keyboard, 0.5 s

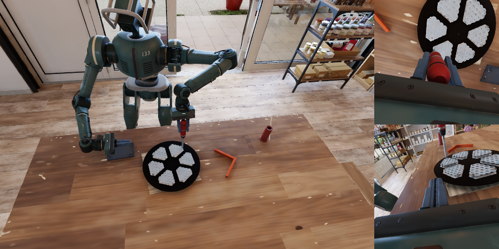R -279 884 634, 97 13 21, 21 0 -98, 2. L 11 775 645, 6 97 -26, -98 0 -21, 30. Base. Camera 983, 3 75 66, 100 -4 0

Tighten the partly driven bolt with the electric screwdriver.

R> x2 L> f4 x30
